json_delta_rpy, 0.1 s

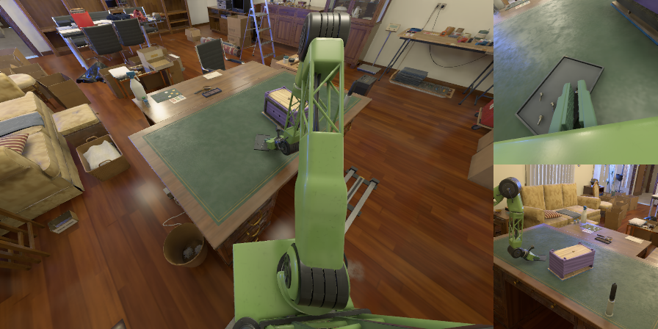R 820 -10 11, 78 38 -50, 44 -90 0, 10. Base. Head -5 50. Camera 17 188 737, 64 -6 -77, -9 -100 0

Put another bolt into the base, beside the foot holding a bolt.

{}
